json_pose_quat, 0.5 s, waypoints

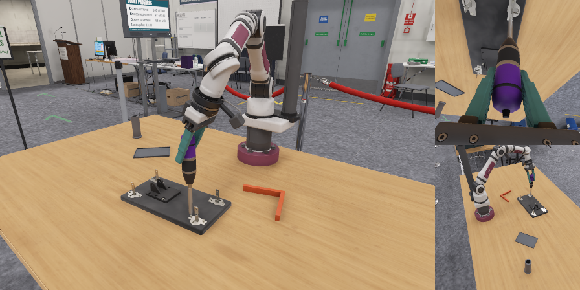R 477 63 959, 6 -41 -91, 99 15 0, 36. Camera 907 504 1232, -73 -57 -38, -62 79 0
{"arm": {"position": [0.477, 0.063, 0.959], "rotation": [0.162, 0.637, 0.741, -0.138], "gripper": 0.036}}

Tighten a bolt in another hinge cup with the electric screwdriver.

{"arm": {"position": [0.477, 0.064, 0.954], "gripper": 0.026}}
